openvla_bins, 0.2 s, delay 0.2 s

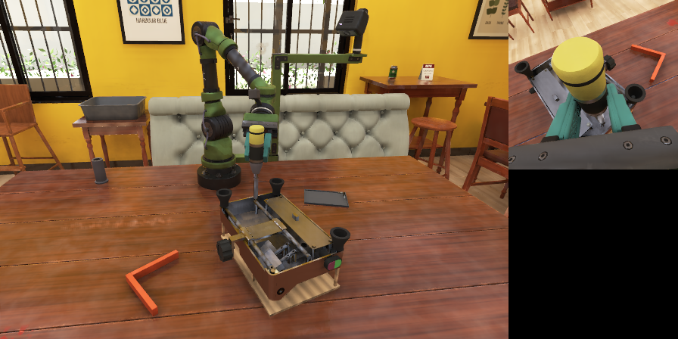R 6 -37 787, -12 86 -50, -99 -7 12, 37. Camera 535, 1 -91 -42

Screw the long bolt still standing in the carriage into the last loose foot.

128 125 127 128 128 128 75
